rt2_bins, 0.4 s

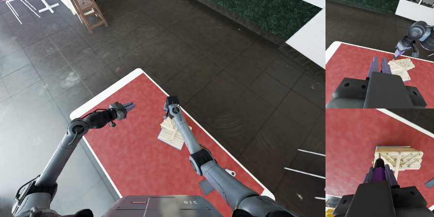R 503 -58 300, 0 1 -100, -28 -96 0, 31. L 481 190 504, 60 -60 -53, -71 -71 0, 13. Base. Head 0 69. Camera 216 0 1125, 36 0 -93, 0 -100 0

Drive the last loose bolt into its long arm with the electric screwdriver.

0 128 128 127 128 128 128 197 128 128 128 128 128 128 219 128 128 128 128 128
